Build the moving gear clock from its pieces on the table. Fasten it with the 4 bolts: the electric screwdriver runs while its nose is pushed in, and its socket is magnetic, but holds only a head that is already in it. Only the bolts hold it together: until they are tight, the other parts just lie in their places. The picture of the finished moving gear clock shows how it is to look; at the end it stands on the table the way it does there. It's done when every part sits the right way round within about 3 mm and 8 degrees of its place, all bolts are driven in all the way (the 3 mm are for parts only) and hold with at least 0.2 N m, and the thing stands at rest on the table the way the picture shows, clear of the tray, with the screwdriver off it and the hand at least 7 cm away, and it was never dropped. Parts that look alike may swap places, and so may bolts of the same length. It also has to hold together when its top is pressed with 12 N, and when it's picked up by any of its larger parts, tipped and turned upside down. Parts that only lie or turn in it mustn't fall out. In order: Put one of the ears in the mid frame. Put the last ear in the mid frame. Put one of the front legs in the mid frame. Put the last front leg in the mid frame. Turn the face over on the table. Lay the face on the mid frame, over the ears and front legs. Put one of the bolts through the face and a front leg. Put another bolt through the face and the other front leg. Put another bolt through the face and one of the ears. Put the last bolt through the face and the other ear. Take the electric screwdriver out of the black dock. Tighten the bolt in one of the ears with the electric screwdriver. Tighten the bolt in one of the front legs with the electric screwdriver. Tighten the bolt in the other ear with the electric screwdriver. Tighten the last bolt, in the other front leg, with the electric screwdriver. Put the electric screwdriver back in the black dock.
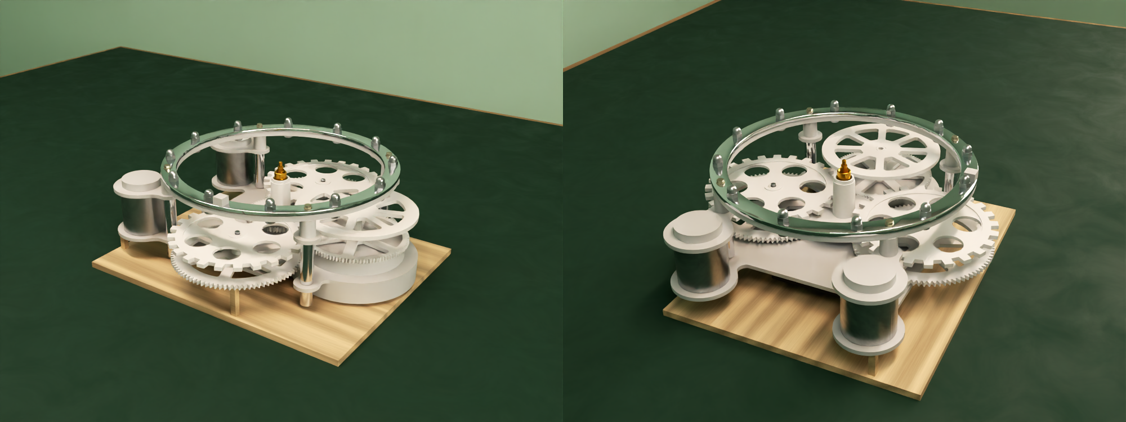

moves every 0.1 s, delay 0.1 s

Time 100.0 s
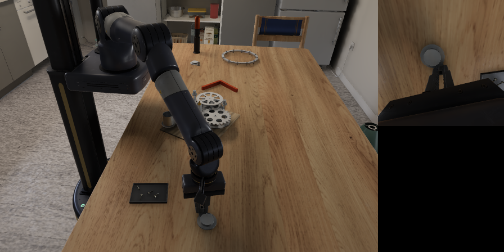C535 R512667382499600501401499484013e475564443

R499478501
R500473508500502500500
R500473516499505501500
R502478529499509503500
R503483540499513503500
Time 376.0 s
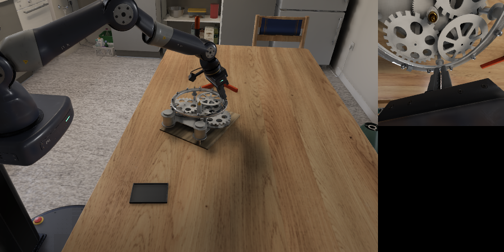C535 R537641506537591516459500591006e450547460

hold
hold
hold
hold
hold
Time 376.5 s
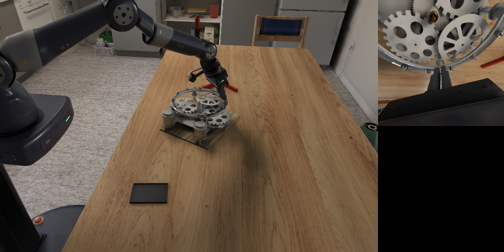C535 R537642505537591517459500591006e450547459

hold
R499499499500500500514
R499499499500500500506
hold
R499498499
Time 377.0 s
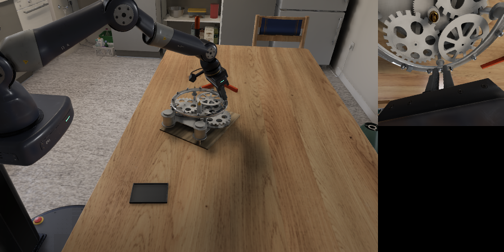C535 R537642505537591517459500591012e450547459

hold
hold
hold
hold
hold
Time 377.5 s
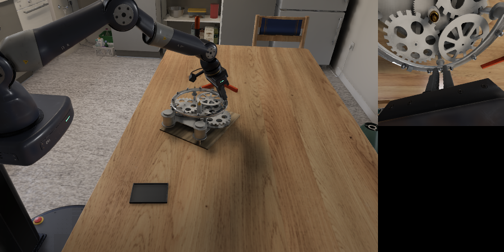C535 R537642505537591517459500591012e450547459

hold
hold
hold
hold
hold
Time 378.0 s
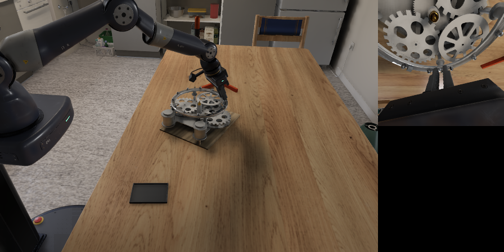C535 R537642505537591517459500591012e450547459

hold
hold
hold
hold
hold
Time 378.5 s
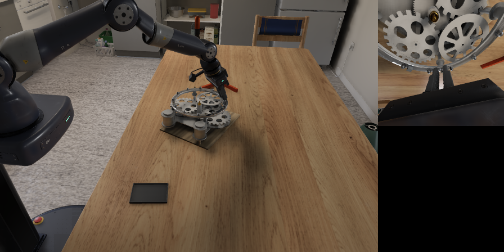C535 R537642505537591517459500591012e450547459

hold
hold
hold
hold
hold
